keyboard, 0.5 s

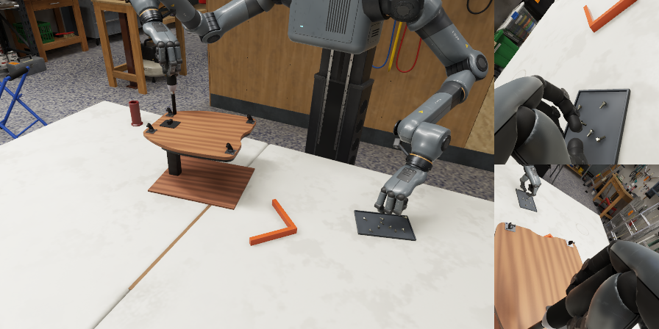R -218 321 1014, 2 100 -9, 60 -8 -79, 17, tips 8 28 122, 25 62 124, 6 60 124, -14 43 57. L 403 607 726, 4 100 -8, 80 1 61, 0, tips 17 -35 107, 25 -58 109, 6 -44 75, -13 -40 67. Base. Camera 1406, 1 54 84, 100 -2 0

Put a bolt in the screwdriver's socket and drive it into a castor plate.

R> f10 x15 thumb 1 1 -1 index 1 2 1
